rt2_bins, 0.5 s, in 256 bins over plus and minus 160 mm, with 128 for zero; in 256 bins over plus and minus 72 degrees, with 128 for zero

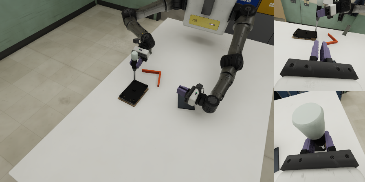R 677 -228 161, 92 -1 -40, -1 -100 0, 31. L 694 69 115, -10 -99 0, -99 10 -1, 10. Base. Camera 1404 203 865, -58 -33 -74, -50 87 0

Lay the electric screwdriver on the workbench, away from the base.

0 131 128 135 128 128 133 254 128 128 128 128 128 128 228 128 128 128
